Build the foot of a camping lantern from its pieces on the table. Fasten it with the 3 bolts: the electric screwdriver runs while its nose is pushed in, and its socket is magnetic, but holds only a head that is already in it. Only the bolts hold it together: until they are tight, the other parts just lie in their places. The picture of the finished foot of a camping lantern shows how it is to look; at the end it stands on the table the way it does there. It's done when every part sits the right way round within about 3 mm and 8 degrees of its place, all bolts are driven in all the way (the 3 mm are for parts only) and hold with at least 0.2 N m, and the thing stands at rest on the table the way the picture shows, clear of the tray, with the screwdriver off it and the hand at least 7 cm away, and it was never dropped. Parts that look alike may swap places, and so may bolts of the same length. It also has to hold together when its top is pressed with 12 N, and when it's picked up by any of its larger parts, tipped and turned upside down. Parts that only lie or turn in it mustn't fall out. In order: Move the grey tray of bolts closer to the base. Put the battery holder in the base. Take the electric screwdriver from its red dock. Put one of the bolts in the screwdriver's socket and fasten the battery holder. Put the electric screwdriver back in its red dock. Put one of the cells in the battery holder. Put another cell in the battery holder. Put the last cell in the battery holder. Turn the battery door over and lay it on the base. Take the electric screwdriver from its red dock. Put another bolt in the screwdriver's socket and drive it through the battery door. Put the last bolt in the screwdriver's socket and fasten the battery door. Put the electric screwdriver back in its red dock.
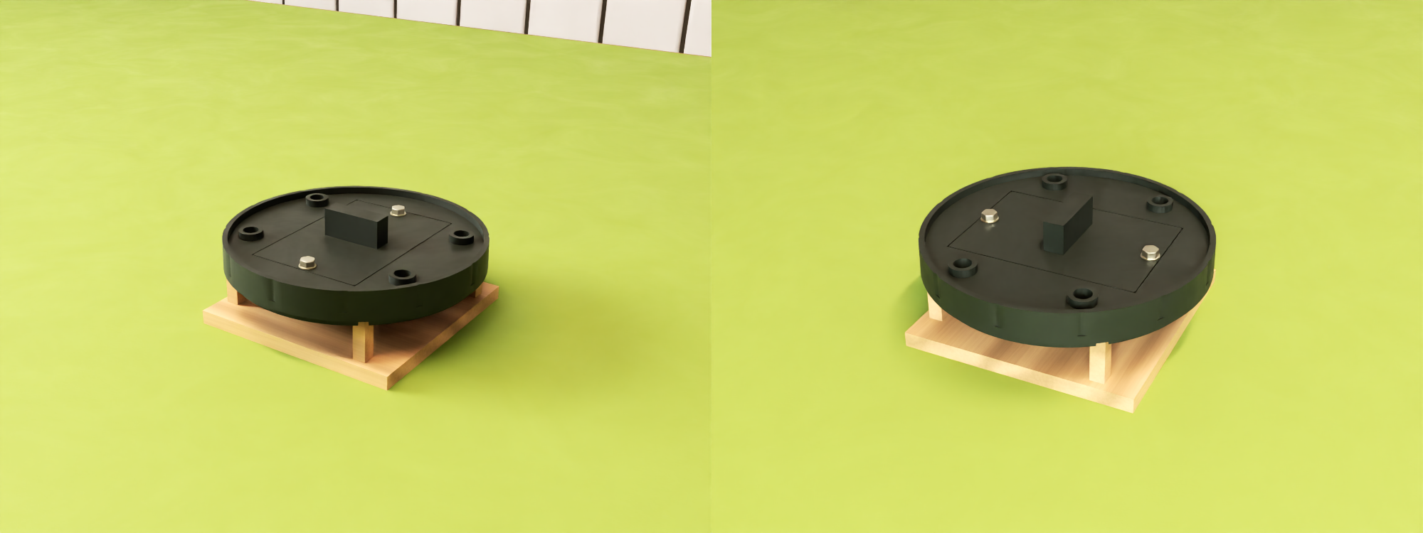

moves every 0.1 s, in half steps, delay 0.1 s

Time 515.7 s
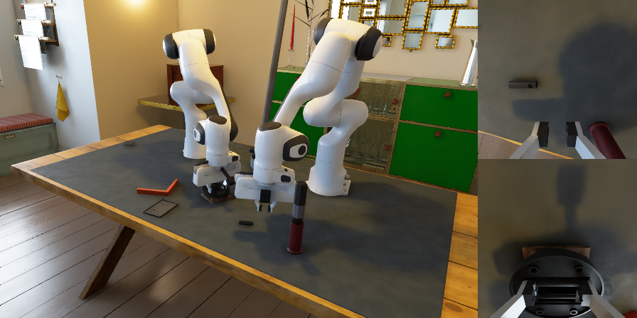C521 R483650559500600500418500443052e449515630 L525640502500600500599500487020e588504546

R500488500
R501476502
R500464500
R498460501
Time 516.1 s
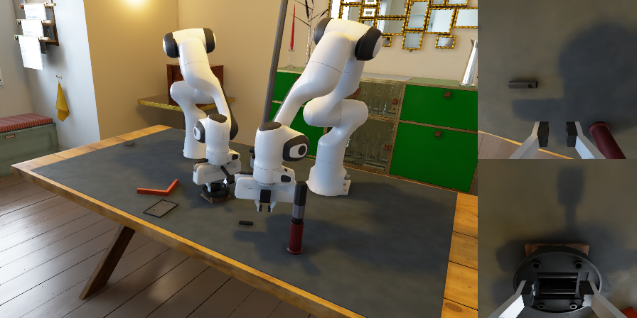C521 R483646560500600500418500443051e449512633 L525640502500600500599500487020e588504546

R497466499
R500480500
hold
hold
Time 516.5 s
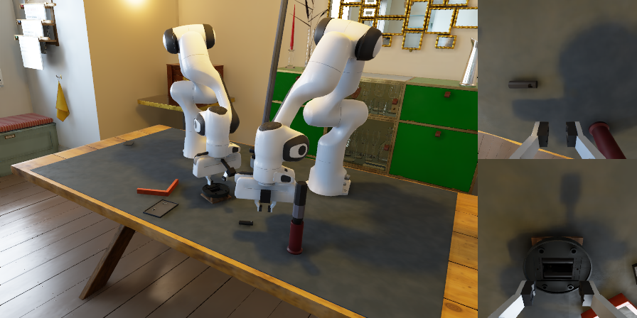C521 R482641560500600500418500443051e449510636 L525640502500600500599500487020e588504546

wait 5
R500498500
hold
hold
hold
